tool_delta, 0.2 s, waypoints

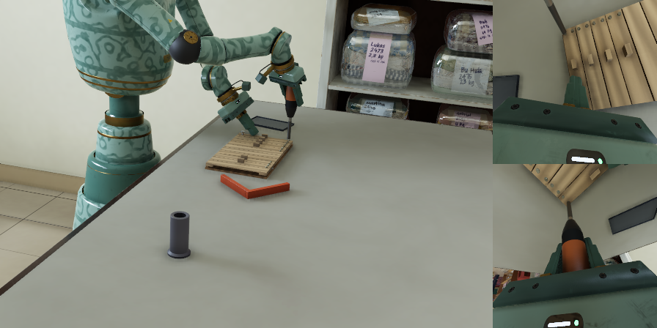R 177 494 1946, 34 88 32, -70 1 71, 37. L 59 609 1968, 64 76 -12, -58 37 -72, 0. Base. Camera 643, 2 34 94, 100 -6 0

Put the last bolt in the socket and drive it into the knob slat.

R498500497500500500463 L499501504500500500501 B500500500
